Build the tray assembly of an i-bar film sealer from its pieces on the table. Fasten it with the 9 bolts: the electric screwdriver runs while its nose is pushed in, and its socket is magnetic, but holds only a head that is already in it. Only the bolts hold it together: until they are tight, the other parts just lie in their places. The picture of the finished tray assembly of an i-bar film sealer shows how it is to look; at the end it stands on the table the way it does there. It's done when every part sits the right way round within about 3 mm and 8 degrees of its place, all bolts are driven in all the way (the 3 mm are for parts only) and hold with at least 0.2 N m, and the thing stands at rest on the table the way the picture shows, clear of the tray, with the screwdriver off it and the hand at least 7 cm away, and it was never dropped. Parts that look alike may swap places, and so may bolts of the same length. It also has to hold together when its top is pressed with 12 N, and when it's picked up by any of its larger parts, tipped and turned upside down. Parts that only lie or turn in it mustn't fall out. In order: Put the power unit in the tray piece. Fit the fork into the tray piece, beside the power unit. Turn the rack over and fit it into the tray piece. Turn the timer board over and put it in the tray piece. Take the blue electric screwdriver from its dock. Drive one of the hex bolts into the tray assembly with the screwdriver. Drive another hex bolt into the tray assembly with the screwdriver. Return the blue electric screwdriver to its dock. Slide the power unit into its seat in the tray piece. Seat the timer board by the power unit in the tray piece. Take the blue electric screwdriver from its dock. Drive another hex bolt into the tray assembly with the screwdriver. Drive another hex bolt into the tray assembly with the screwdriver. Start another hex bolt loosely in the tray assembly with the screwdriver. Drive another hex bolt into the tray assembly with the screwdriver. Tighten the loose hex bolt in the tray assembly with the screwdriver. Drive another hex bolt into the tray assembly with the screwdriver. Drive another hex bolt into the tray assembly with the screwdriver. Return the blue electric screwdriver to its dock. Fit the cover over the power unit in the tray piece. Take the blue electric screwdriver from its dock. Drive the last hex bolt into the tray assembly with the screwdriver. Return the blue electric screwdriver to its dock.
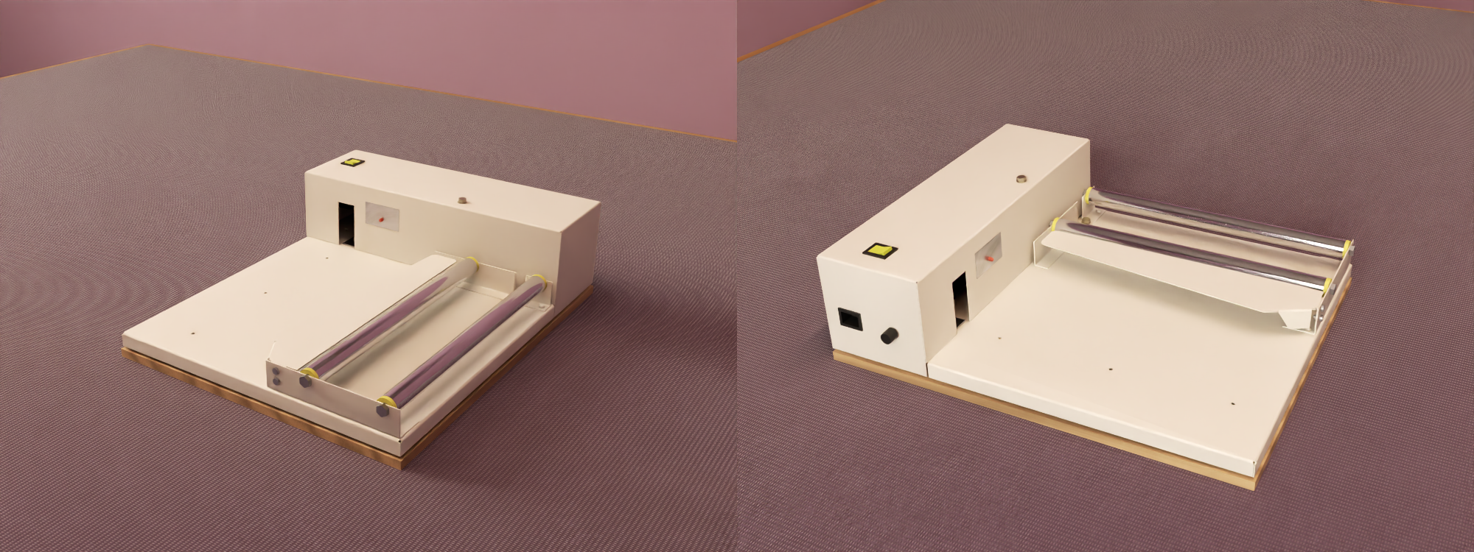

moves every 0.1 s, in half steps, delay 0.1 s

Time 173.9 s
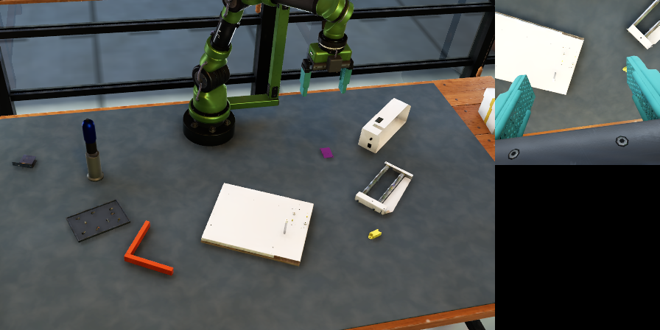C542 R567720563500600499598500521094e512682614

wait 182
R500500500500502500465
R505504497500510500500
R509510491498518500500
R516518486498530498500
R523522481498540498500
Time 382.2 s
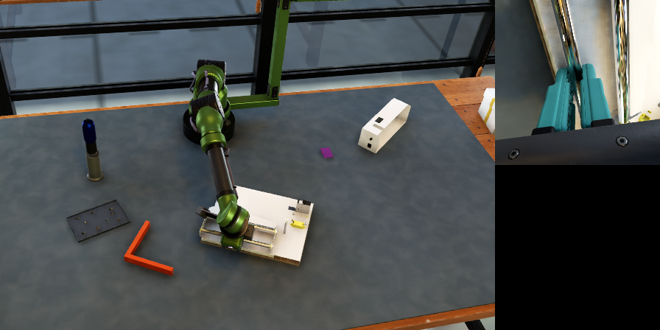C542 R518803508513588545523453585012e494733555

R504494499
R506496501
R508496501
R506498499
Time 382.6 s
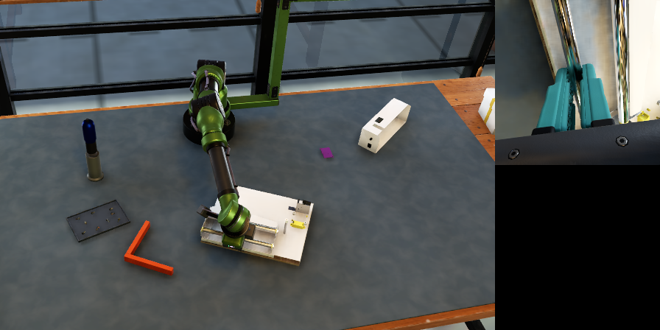C542 R519802508513588545523453585012e495733555

R504502499
hold
R500502498
R500502498
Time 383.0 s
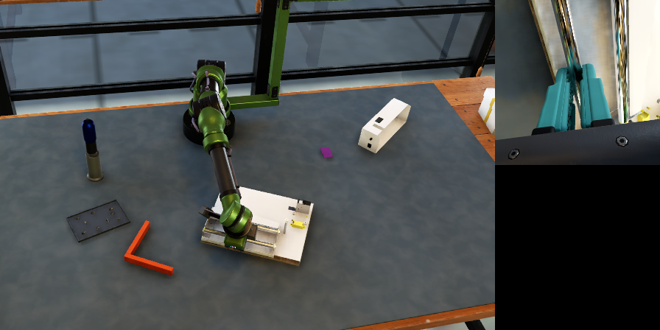C542 R520802507513588545523453585012e495734555

R500502500
R502502500
R502502502
hold
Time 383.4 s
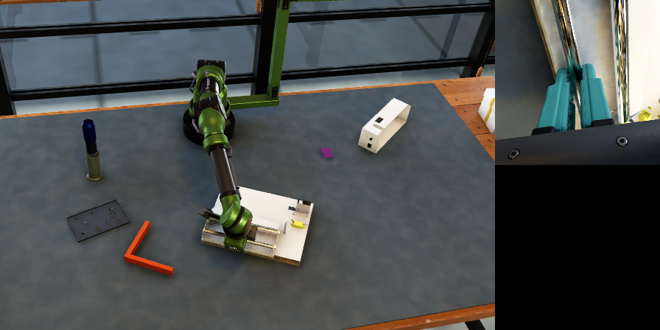C542 R520802507513588545523453585012e495734555

R501502504
hold
R498502502
R498502500
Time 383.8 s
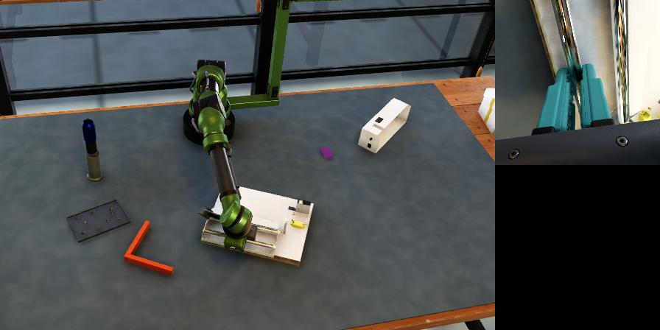C542 R520802507513588545523453586012e495734555

hold
R500502498
R502502498
R504500501500500500500
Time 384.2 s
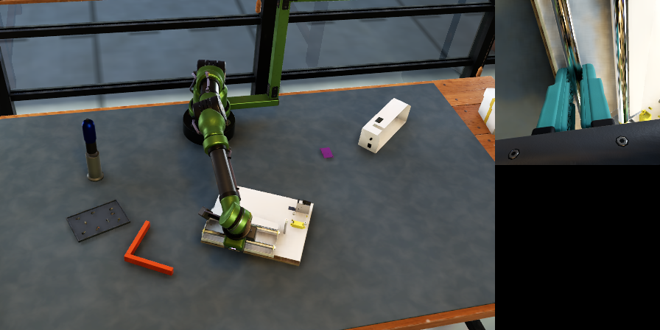C542 R519803507513588545523453585012e495735555

R504500503
R503500505
R501500504
hold
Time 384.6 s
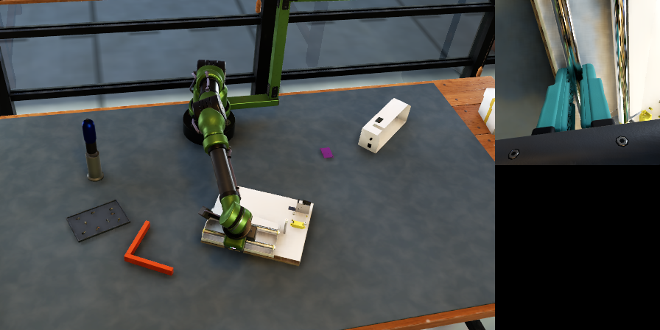C542 R519803507513588545523453585012e495734555

R500502502
hold
hold
hold
R502504502
hold
hold
R502502502
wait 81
R500500502502500500515
R502502502500500500509
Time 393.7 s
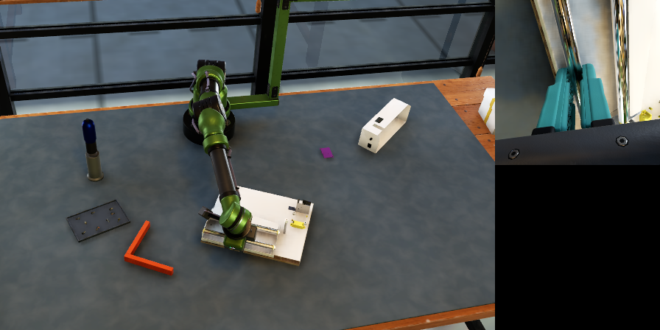C542 R519803507513588545523453585012e495735555

hold
hold
hold
hold
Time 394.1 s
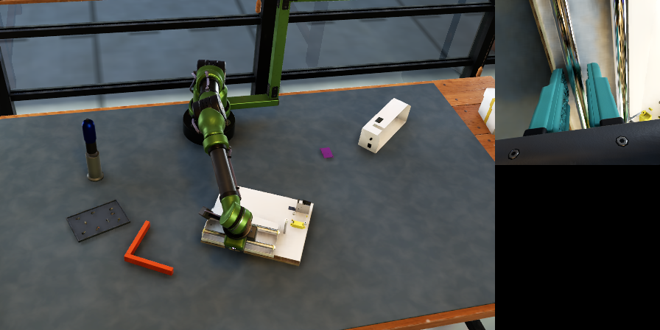C542 R520803507513588545523453585021e495734555

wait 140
R498492498
R499484494
R497474490
R497468490500500500538
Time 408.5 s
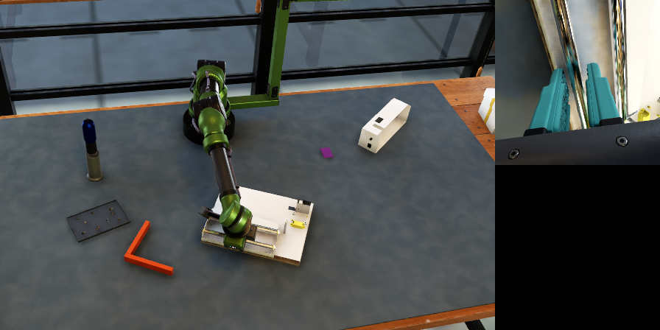C542 R520800506513588545523453585021e496735555

R501462494500502500500
R507458505498504502500
R517460521495508505500
R529466538495512507500e479420533
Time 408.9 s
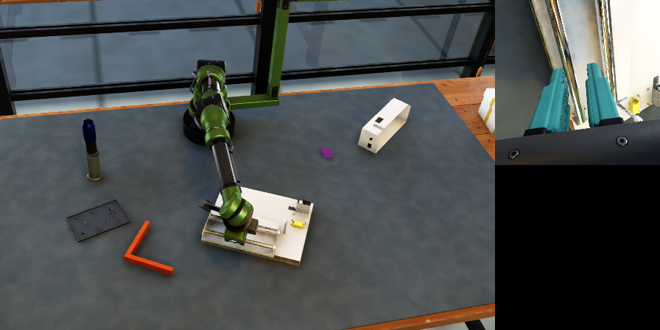C542 R520792506513589543525455585034e496727557

R540472556493516509500
R547476567491518509500
R548480574491520509500
R546482573493520509500
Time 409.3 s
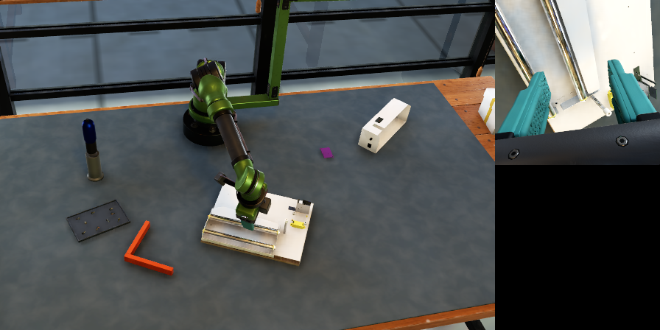C542 R529786519512593536539462584059e493708568

R546484571493520509500
R548486572491520509500
R548486575491520509500
R546488575491522509500
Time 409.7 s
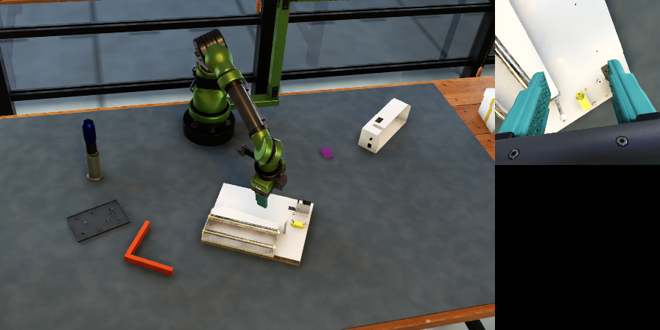C542 R540783535511596527554472579059e496695581

R546490575491522507500
R548492575491520507500
R548494574491520507500
R548496574491522505500
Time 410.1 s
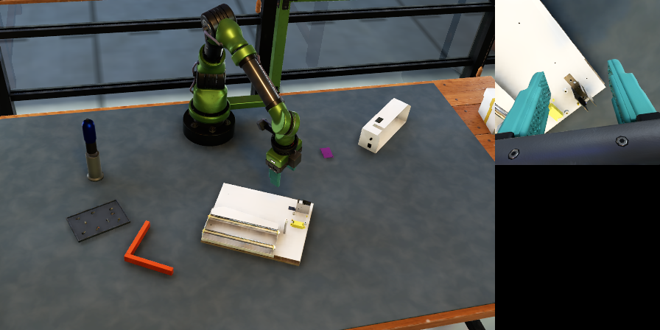C542 R550781552509598518567481572059e501687595

R550498574491522505500
R550498576491522505500
R550498578489522505500
R548500577490522503500
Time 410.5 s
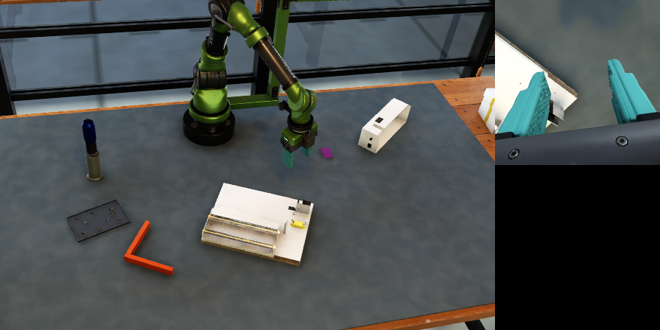C542 R561780569507599509579488560059e505683606

R546504575490522503500
R546508575490522503500
R546510575490522503500
R548512574490522501500
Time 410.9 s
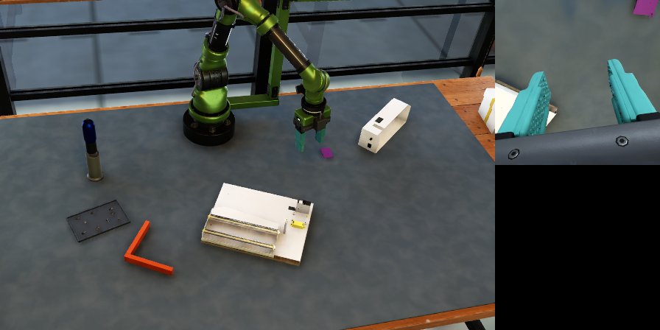C542 R571782586506600499588495547059e509682612

R550514574490522501500
R548514574492522501500
R543514567492520501500
R538512558492518499500
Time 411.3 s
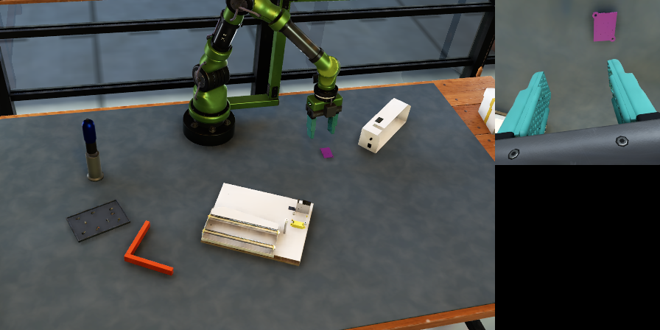C542 R582784602505599491595499533059e517683613

R530510547494514499500
R522506533496508499500
R510504518498504500500
R503502507
